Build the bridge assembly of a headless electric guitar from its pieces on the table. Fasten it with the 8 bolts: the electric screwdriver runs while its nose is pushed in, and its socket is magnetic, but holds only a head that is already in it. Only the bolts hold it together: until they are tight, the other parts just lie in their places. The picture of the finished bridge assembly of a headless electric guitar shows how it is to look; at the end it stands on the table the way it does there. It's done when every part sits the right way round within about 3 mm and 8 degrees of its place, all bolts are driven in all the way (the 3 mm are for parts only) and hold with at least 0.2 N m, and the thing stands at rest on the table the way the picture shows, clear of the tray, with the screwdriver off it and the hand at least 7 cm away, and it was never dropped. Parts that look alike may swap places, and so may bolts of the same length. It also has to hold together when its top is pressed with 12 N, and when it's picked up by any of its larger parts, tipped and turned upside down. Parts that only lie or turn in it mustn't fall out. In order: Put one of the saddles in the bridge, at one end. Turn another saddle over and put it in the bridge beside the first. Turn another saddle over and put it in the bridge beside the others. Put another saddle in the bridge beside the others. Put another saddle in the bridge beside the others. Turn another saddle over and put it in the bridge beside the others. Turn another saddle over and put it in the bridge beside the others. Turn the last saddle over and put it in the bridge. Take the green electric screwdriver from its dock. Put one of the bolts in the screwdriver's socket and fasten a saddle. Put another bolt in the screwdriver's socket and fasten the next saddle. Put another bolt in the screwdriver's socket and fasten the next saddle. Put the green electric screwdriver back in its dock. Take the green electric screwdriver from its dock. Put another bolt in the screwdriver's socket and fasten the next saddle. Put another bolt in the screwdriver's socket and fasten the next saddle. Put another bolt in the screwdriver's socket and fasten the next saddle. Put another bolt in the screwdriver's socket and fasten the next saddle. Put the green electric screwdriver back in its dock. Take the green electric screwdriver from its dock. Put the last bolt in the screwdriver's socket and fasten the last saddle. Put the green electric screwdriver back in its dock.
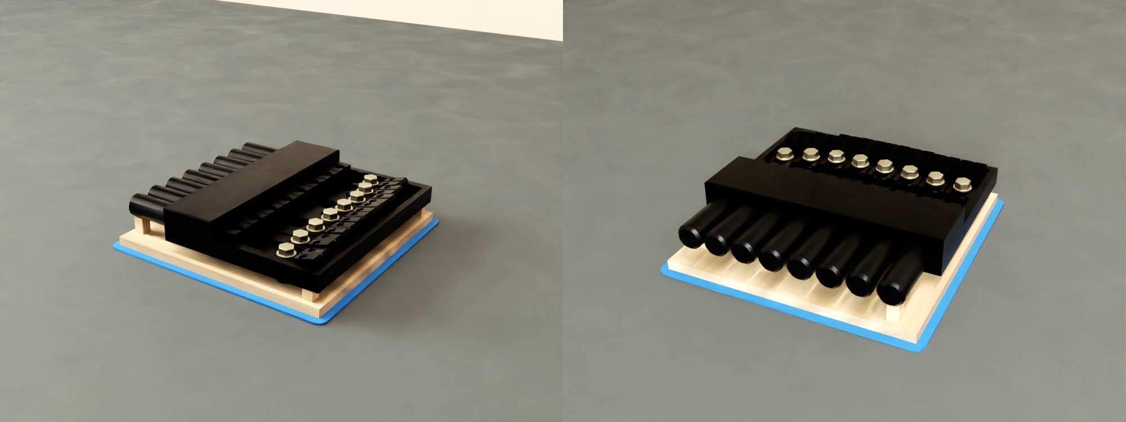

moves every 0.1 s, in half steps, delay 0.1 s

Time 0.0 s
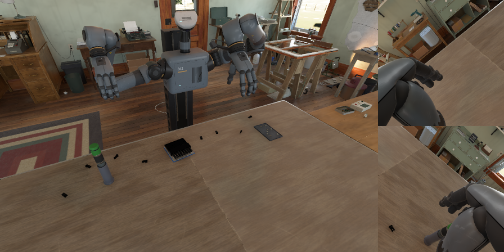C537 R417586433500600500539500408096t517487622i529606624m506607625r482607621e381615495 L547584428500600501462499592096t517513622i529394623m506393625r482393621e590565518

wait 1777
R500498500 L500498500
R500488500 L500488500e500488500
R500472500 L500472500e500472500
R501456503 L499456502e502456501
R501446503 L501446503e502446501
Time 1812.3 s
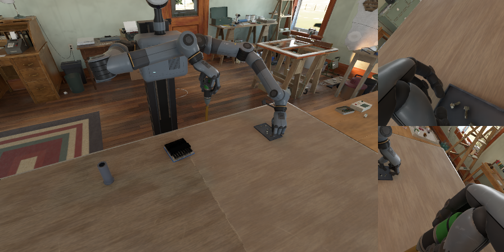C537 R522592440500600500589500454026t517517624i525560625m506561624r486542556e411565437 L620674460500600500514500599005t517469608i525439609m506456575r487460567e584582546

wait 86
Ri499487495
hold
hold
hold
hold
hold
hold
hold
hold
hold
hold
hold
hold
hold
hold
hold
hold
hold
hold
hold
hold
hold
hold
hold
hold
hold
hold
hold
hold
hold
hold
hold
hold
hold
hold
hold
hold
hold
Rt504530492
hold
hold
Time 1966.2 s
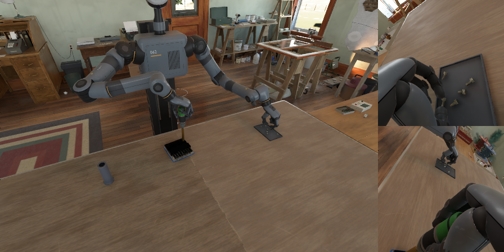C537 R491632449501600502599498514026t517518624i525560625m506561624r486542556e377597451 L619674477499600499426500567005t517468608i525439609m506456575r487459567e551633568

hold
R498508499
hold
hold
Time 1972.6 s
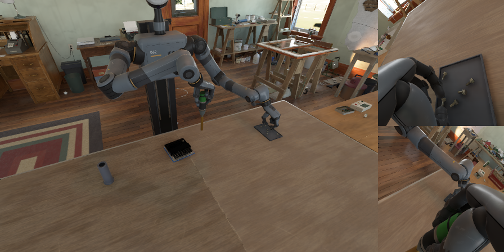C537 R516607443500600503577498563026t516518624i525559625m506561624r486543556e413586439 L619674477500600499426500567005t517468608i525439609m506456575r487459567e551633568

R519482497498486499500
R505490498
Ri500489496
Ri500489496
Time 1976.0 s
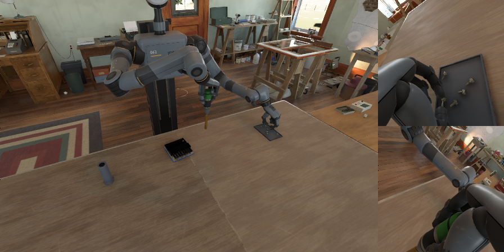C537 R519605442500600502572499570026t516518624i525559625m506562624r486543556e421583439 L619674477499600499426500567005t517468608i525439609m506456575r487459567e551633568

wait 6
Rt502529492
hold
hold
hold
hold
Ri500488496
Ri500488496
hold
hold
Rt503529492
hold
hold
hold
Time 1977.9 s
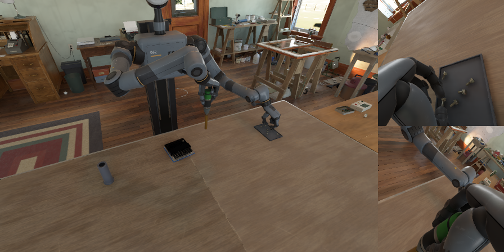C537 R519605442500600502572499570026t517518624i525559625m506561624r486543556e421583439 L619674477499600499426500567005t517468608i525439609m506456575r487459567e551633568

hold
hold
hold
hold
hold
hold
hold
hold
hold
hold
hold
hold
hold
Rt502529492
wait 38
Rt501529492
hold
hold
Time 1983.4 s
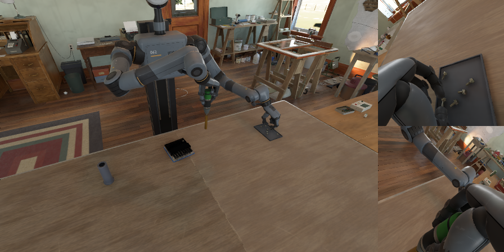C537 R519605442500600502572499570026t516518624i525559625m506562624r486543556e421583439 L619674477499600499426500567005t517468608i525439609m506456575r487459567e551633568

hold
Rt503529493
hold
Ri500488496
Ri500488496
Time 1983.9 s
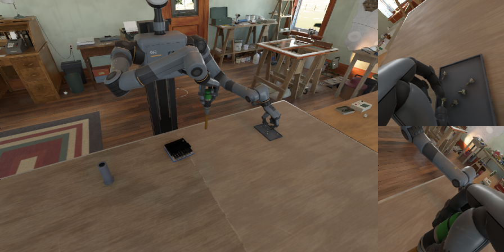C537 R519605442500600502572499570026t516518624i525559625m506562624r486543556e421583439 L619674477499600499426500567005t517468608i525439609m506456575r487459567e551633568

hold
hold
Rt503529492
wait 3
Ri500488495
Ri500488495
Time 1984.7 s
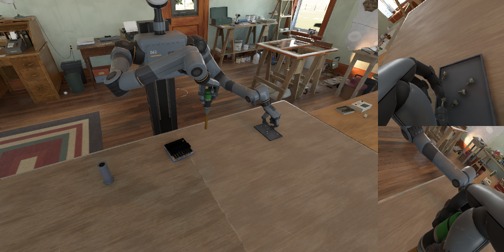C537 R519605442500600502572499570026t516518624i525559625m506562624r486543556e421583439 L619674477499600499426500567005t517468608i525439609m506456575r487459567e551633568

hold
Ri500489496
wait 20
Ri500489496
Ri500489496
hold
hold
hold
hold
hold
hold
hold
hold
hold
hold
hold
hold
Ri500489496
Ri500489496
Ri500489496
hold
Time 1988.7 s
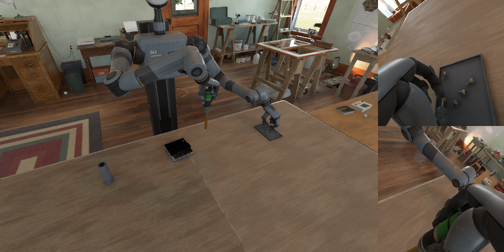C537 R519605442500600502572499570026t517518624i525559625m506562624r486543556e421583439 L619674477499600499426500567005t517468608i525439609m506456575r487459567e551633568

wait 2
Ri500489496
Ri500489496
Ri500489496
Ri500489496
Ri500489496
Ri500489496
Ri500489496
Ri500489496
Ri500489496
Rt503529493i500489496
Ri500489496
Ri500489496
Rt503529492
Ri500489496
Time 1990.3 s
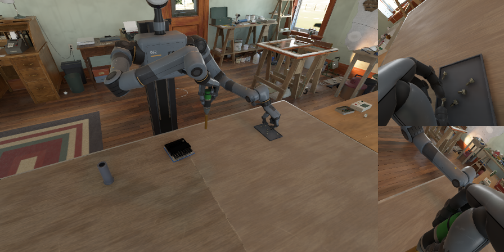C537 R519605442500600502572499570026t517518624i525559625m506561624r486543556e421583439 L619674477499600499426500567005t517468608i525439609m506456575r487459567e551633568

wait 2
Ri500488496
Ri500488496
Ri500488496
Rt501529493i500488496
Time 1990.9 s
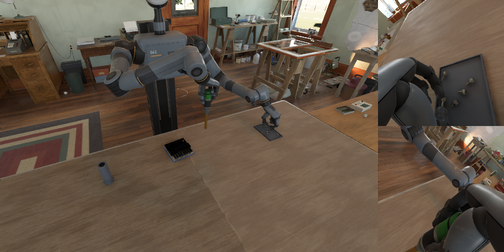C537 R519605442500600502572499570026t518518624i525560625m506562624r486543556e421583439 L619674477499600499426500567005t517468608i525439609m506456575r487459567e551633568

Ri500488496
Ri500488496
Rt502529492i500488496
Ri500489496
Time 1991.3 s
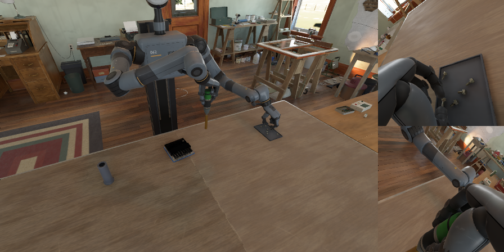C537 R519605442500600502572499570026t517518624i525559625m506562624r486543556e421583439 L619674477499600499426500567005t517468608i525439609m506456575r487459567e551633568

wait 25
Rt502529492
hold
hold
hold
hold
hold
hold
hold
hold
hold
hold
hold
hold
hold
hold
hold
hold
Rt501529492
hold
hold
Rt502529492i500489496
Ri500489496
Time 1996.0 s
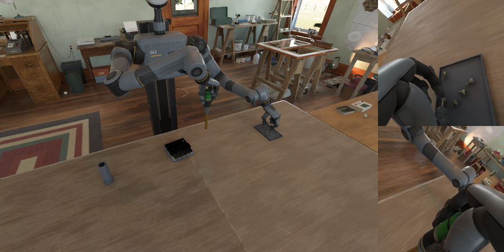C537 R519605442500600502572499570026t516518624i525559625m506562625r486543556e421583439 L619674477499600499426500567005t517468608i525439609m506456575r487459567e551633568

Ri500489496
Ri500489496
Ri500489496
Ri500489496
Ri500489496
Ri500489496
Ri500489496
Ri500489496
Rt503529492i500489496
Ri500489496
Ri500489496
Ri500489496
Ri500489496
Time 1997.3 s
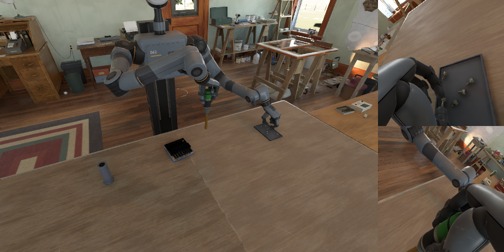C537 R519605442500600502572499570026t517518624i525559625m506562624r486543556e421583439 L619674477499600499426500567005t517468608i525439609m506456575r487459567e551633568

Ri500489496
Ri500489496
Ri500489496
Ri500489496
Ri500489496
Ri500489496
Ri500489496
Ri500489496
Ri500489496
Ri500489496
Ri500489496
Ri500489496
Ri500489496
Ri500489496
Ri500489496
Ri500489496m500483491
Ri500489496
Ri500489496
Ri500489496
Ri500489496
Ri500489496
Ri500489496
Ri500489496
Ri500489496
Ri500489496
Ri500489496
Rt502529492i500489496
Ri500489496
Ri500489496
Ri500489496
Ri500489496
Ri500489496
Ri500489496
Ri500489496
Ri500489496
Ri500489496
Ri500489496
Ri500489496
Ri500489496
Ri500489496
Ri500489496
Ri500489496
Ri500489496
Ri500489496
Ri500489496
Ri500489496
Ri500489496
Ri500489496
Ri500489496
Ri500489496
Ri500489496
Ri500489496
Ri500489496
Ri500489496
Ri500489496
Ri500489496
Ri500489496
Ri500489496
Ri500489496
Ri500489496
Ri500489496
Ri500489496
Ri500489496
Ri500489496
Ri500489496
Ri500489496
Ri500489496
Ri500489496
Ri500489496
Ri500489496
Ri500489496
Ri500489496
Ri500489496
Ri500489496
Ri500489496
Ri500489496
Ri500489496
Ri500489496
Ri500489496
Ri500489496
Ri500489496
Ri500489496
Ri500489496
Ri500489496
Ri500489496
Ri500489496
Ri500489496
Ri500489496
Ri500489496
Ri500489496
Ri500489496
Ri500489496
Ri500489496
Ri500489496
Ri500489496
Ri500489496
Ri500489496
Ri500489496
Ri500489496
Ri500489496
Ri500489496
Ri500489496
Ri500489496
Ri500489496
Ri500489496
Ri500489496
Ri500489496
Ri500489496
Ri500489496
Ri500489496
Ri500489496
Ri500489496
Ri500489496
Ri500489496
Ri500489496
Ri500489496
Ri500489496
Ri500489496
Ri500489496
Ri500489496
Ri500489496
Ri500489496
Ri500489496
Ri500489496
Ri500489496
Ri500489496
Ri500489496
Ri500489496
Ri500489496
Ri500489496
Ri500489496 L498502499
Ri500489496 L497504497500498500500
Ri500489496 L498506495
Ri500489496 L498508495500498500500
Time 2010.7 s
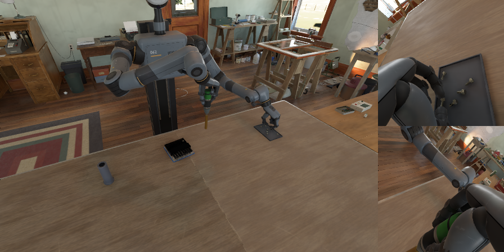C537 R519605442500600502572499570026t517518624i525559625m506562624r486543556e421583439 L619674477499600499425500567005t517468608i525439609m506456575r487459567e551633568

Ri500489496 L496510494500498500500
Ri500489496 L496508494500498500500
Ri500489496 L497508497500498500500
Ri500489496 L500508500
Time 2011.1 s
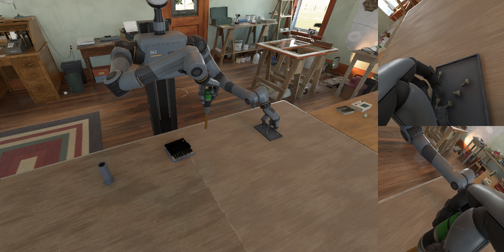C537 R519605442500600502572499570026t517518624i525559625m506562624r486543556e421583439 L619676476499600500424500566005t517468608i525439609m506456575r487459567e551633566

Ri500489496 L499508502
Ri500489496 L499508502
Ri500489496 L499508502
Ri500489496
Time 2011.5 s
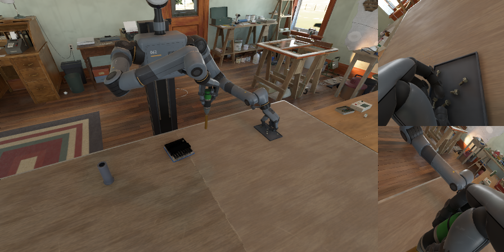C537 R519605442500600502572499570026t517518624i525559625m506562624r486543556e421583439 L619678476499600500424500565005t517468608i525439609m506456575r487459567e550634566

Ri500489496 L500502500
Ri500489496 L500504500
Ri500489496
Ri500489496 L499504502
